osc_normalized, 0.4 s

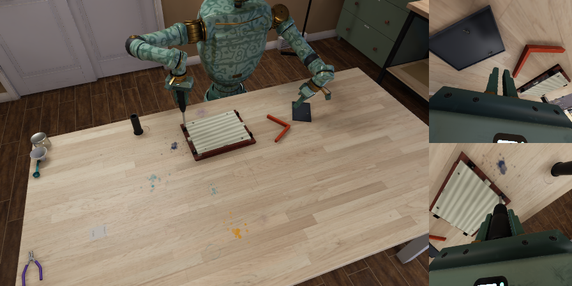R 468 -399 203, 0 0 -100, -51 -86 0, 33. L 548 165 79, -15 -41 -90, 47 -83 30, 11. Base. Camera 1466 -570 1030, -64 20 -74, 32 95 -1

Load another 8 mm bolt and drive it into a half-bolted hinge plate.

[0.000, 0.000, 0.000, 0.000, 0.000, 0.000, 1.00, 0.018, 0.115, -0.035, 0.089, -0.320, -0.732, 0.80, 0.000, 0.000, 0.000]
